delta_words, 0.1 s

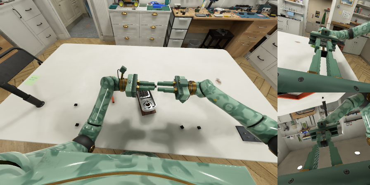R 103 351 277, -100 0 7, -7 0 -100, 24. L 64 351 279, 100 -2 -7, -7 0 -100, 14. Base. Camera 1310, 0 82 57, 100 0 0

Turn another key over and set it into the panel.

R right 10 near 1 tipaway 0 L right 0 tipaway 0 close 5 B500500500
